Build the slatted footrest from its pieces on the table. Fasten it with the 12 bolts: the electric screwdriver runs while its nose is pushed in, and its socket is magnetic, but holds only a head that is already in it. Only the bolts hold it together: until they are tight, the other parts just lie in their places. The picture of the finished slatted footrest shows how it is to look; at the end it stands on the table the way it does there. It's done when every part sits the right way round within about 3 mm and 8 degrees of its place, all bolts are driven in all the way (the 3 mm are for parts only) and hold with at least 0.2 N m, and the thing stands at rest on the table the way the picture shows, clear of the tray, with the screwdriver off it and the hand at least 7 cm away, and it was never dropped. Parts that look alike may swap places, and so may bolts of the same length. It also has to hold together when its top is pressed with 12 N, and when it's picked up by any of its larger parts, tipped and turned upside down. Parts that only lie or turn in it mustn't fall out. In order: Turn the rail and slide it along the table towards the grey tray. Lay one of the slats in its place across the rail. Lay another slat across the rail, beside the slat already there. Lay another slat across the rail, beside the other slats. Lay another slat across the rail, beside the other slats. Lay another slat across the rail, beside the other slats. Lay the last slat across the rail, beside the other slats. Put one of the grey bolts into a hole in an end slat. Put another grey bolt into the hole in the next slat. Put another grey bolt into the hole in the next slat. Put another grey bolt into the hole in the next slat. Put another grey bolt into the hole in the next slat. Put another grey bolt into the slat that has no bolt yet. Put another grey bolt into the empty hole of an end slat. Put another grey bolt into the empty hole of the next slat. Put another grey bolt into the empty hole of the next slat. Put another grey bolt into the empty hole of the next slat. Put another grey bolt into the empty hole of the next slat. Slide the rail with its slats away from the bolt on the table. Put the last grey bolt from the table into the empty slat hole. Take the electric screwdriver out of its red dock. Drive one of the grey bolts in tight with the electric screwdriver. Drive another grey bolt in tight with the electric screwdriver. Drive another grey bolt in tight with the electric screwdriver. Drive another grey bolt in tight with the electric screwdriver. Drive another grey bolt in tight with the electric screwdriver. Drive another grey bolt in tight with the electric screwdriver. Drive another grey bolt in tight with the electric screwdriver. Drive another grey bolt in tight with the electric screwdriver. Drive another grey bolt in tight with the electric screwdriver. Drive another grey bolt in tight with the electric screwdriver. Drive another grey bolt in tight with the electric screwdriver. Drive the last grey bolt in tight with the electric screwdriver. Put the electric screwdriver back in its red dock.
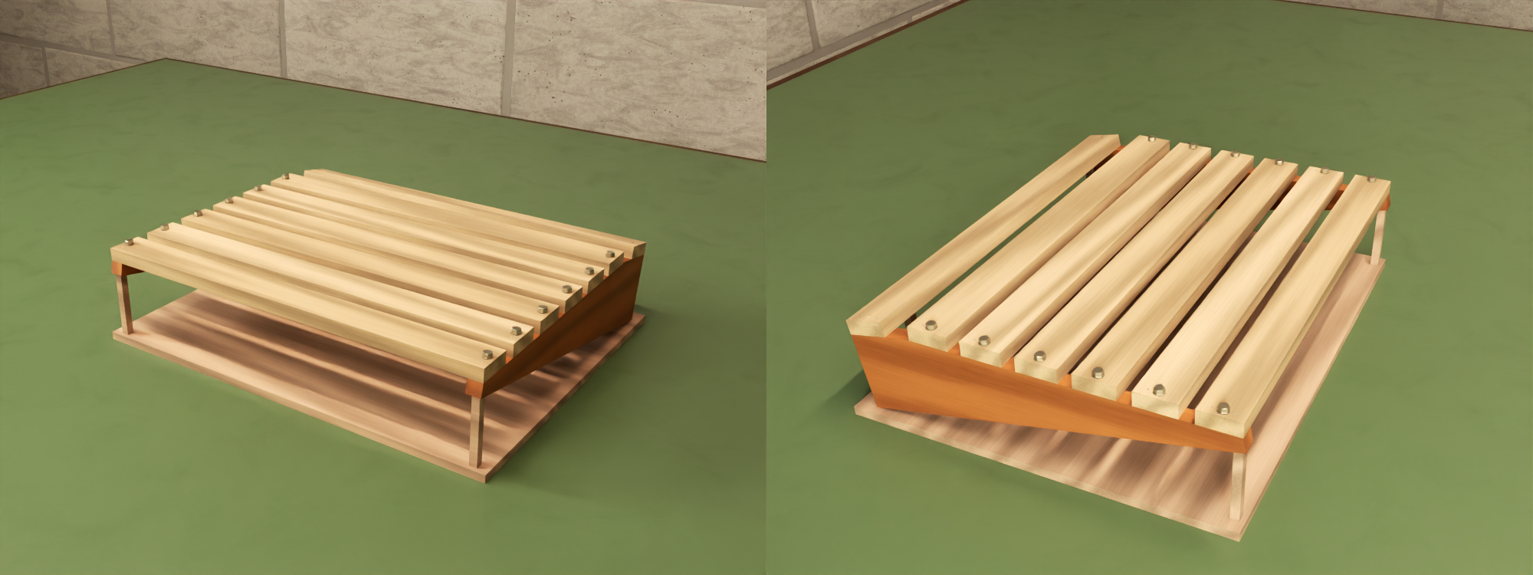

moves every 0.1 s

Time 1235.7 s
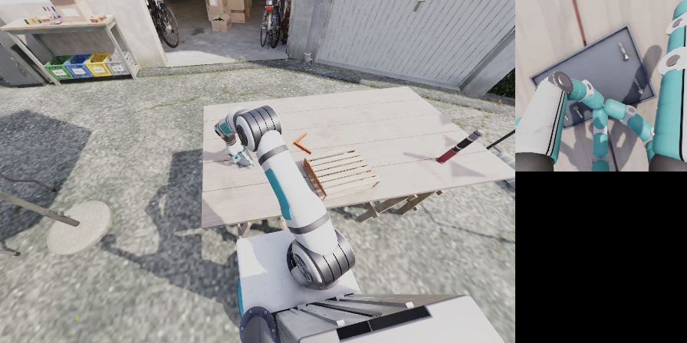C555 R474698412523597511417525450004t500491631i604466637m507508632r493508632l396466637e501577333 E489555

R493504501507513490500
R495505500505509494500
R497506500503505497500
R500504499
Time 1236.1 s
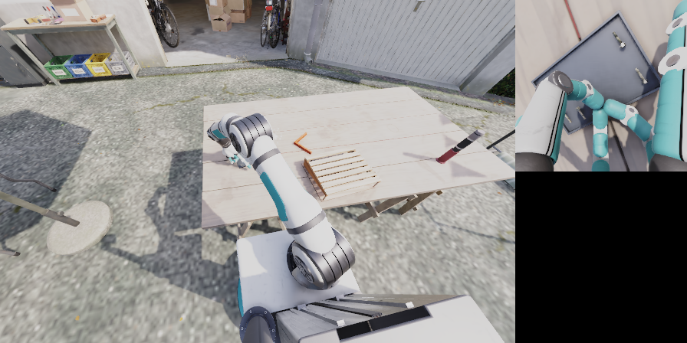C555 R472701413535593514414538465004t500491631i604466637m507508632r493508632l400467639e496583334 E489555

R501503499
R501501499500500500500
hold
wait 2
Rm497499499
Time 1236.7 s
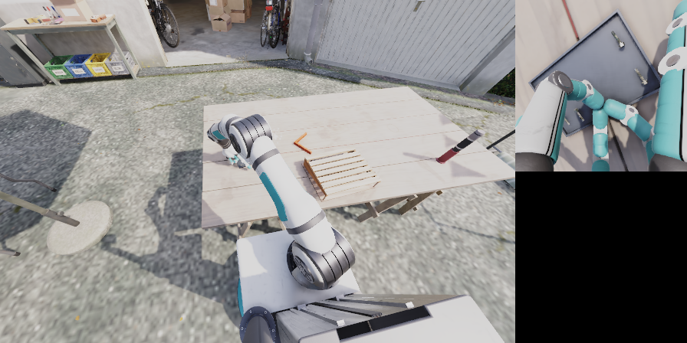C555 R472701413535593514414538465004t500491631i604466637m507508632r493508632l400467640e495584334 E489555

hold
Rt500501500
hold
Rr503499498
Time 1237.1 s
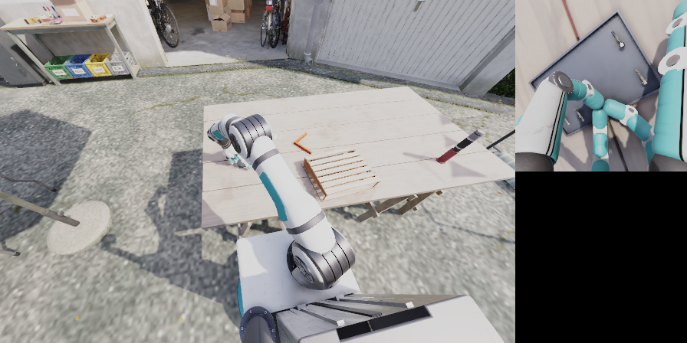C555 R472701413535593514414538465004t500491631i604466637m507508632r493508632l400467640e495584334 E489555

Rm498498498
hold
hold
hold
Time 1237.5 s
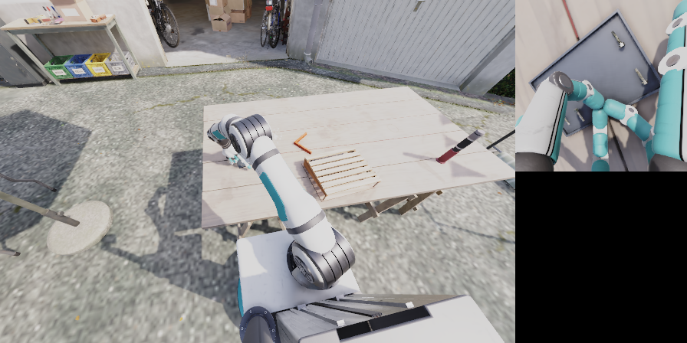C555 R472701413535593514414538465004t500491631i604466637m507508632r493508632l400467640e495584334 E489555

hold
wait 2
R501501499i501500499
R500502499i500501500m497499499l501500500
R500502499i499500500l502501501
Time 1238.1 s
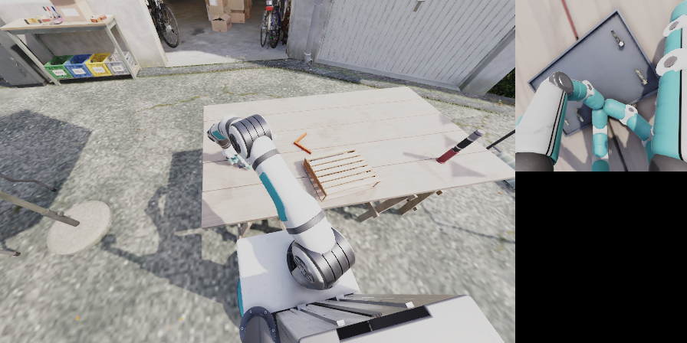C555 R472702413535593514414538465003t500491631i602467639m507507631r493507631l401468640e495584334 E489555

R500503499m497500499r503500499l503501502
R499503499i501499499l504501502
R498502498500500499500i503499498r503502500
R498499497501500497500m497502500l502501501
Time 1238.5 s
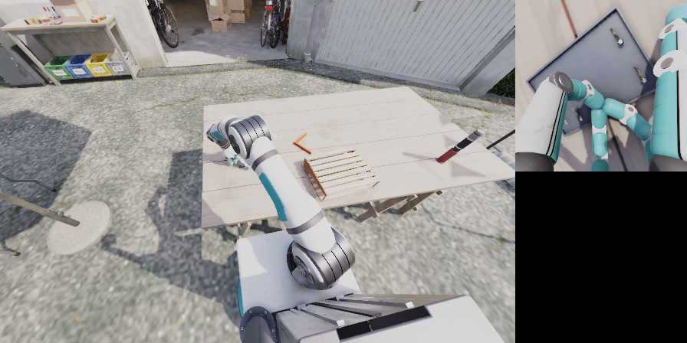C555 R471702413535593514414538465002t500491631i599468640m507506631r493506631l405469642e494585334 E489555

R497497497502500496500i504499497l499500500
R496495497502500496500
R496495497502500496500m497500499l499500499
R496496497502500497500r504500499
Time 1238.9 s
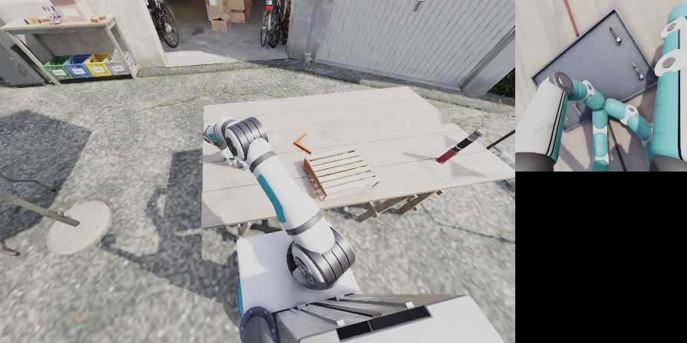C555 R470701412540590516417544466004t500492631i601467639m507508632r493508632l404469642e492585333 E489555

R496498497i503499498
R498501498499500502500m496500498
R499503498497500506500m495500498r505499497l499499500
R500503499495500511500
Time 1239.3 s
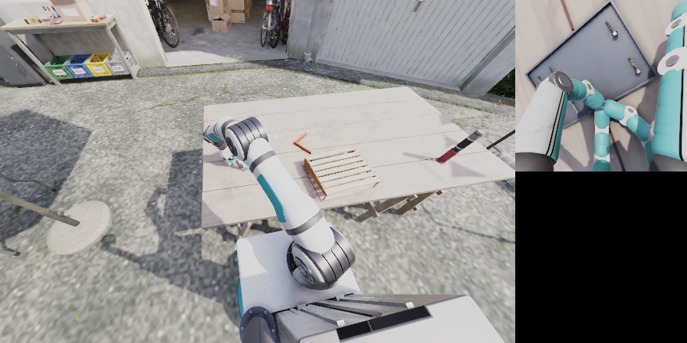C555 R469702412536592515415539465004t500491631i603466638m506508632r495509632l403468641e493585333 E489555

R500502499494500514500m498499499
R500501499494500514500m499498499r500497499
R500501498495500513500
R500501498496500511500
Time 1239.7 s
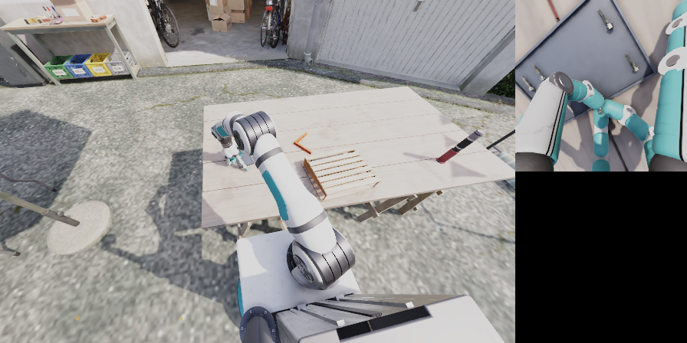C555 R468703411520598508410521463001t500492631i604466637m505506631r495507631l403468641e498582335 E489555

R500499499497500507500t500501500
R502497500r501500500
R502493500499500501500r501499500
R502488500500500501500r501499499
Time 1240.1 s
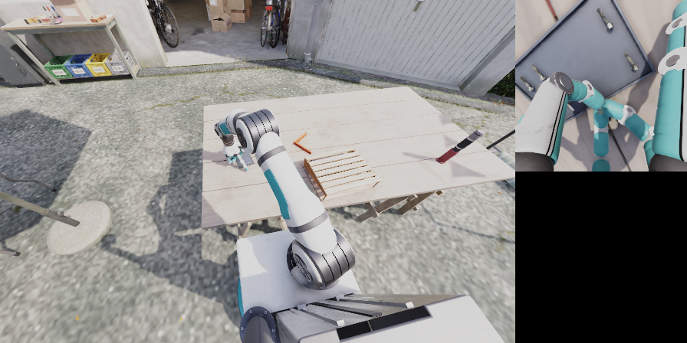C555 R468701411513599505408514463001t500492631i604466637m505506631r495507632l403468641e500581335 E489555

R502484499499500503500
R502481499496500509500t500502499
R502482501495500512500
R503489501497500508500
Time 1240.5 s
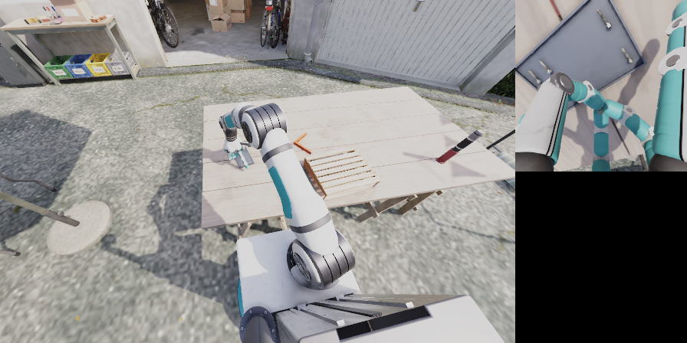C555 R468695411502600500407502462001t500492631i604466637m505506631r495507632l403468641e504576335 E489555

R501496500499500503500r501498499
R500499499
hold
hold
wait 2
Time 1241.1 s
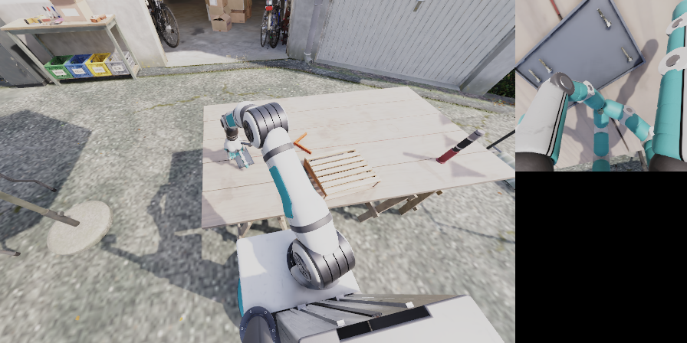C555 R468695411501600500407501462001t500492631i604466637m505506631r495507632l403468641e505575335 E489555

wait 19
Rr501499499
hold
hold
Rm499499499
hold
hold
hold
hold
hold
hold
R504496498
R508491497
R515484496
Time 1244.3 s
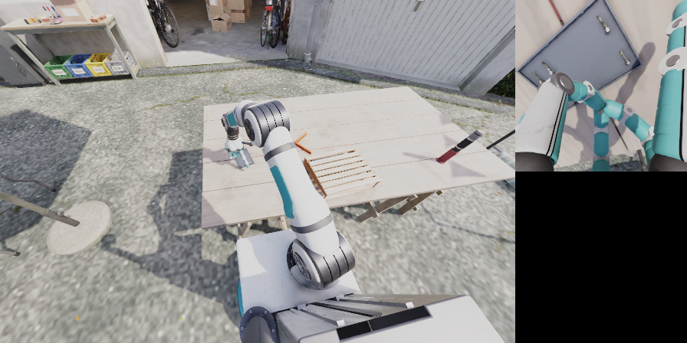C555 R470692410501600500408501462001t500492631i604466637m505506631r495507632l403468641e506574334 E489555

R523478494
R531471493500501500500
R537466492
R540467490499501500500
